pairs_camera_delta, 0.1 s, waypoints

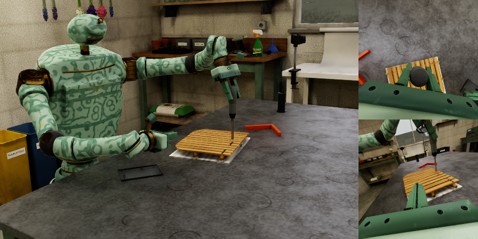R -23 57 1475, 64 -12 76, 77 14 -63, 2. L 210 -89 1548, 31 95 -7, -75 20 -63, 34. Base. Camera 1314, -4 -96 -26

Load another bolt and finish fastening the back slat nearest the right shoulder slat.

R: position x=+0 y=+1 z=+1 rotation rx=-0.3 ry=+0.0 rz=-0.3 grip=-2 | L: position x=+0 y=-5 z=-2 rotation rx=+0.0 ry=+0.5 rz=+0.1 grip=-10 | base forward=+0 left=+0 turn_left=+0.0
